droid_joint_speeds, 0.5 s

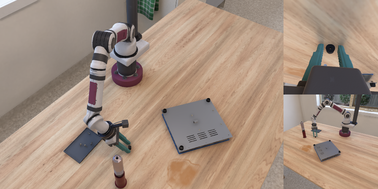R joints 64 55 89 21 59 32, 287 -334 19, 37 31 -88, -64 76 0, 29. Camera 638 -694 986, -39 50 -77, 78 62 1

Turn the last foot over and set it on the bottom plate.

[-0.53, -0.18, 0.14, -1.09, -0.46, 1.57, 0.63]
